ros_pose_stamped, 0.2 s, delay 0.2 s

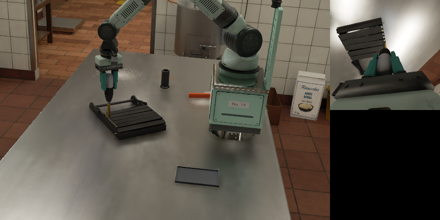R 498 97 183, -1 1 -100, 81 59 0, 34. Camera 143 1740 874, 7 -90 -42, -99 -11 6
pose: {position: {x: 0.4978, y: 0.0973, z: 0.1834}, orientation: {x: -0.454, y: -0.891, z: -0.001, w: 0.005}}
gripper: {position: 0.0338}

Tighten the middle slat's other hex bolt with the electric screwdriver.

pose: {position: {x: 0.4977, y: 0.0973, z: 0.1844}, orientation: {x: -0.454, y: -0.891, z: -0.001, w: 0.005}}
gripper: {position: 0.0000}
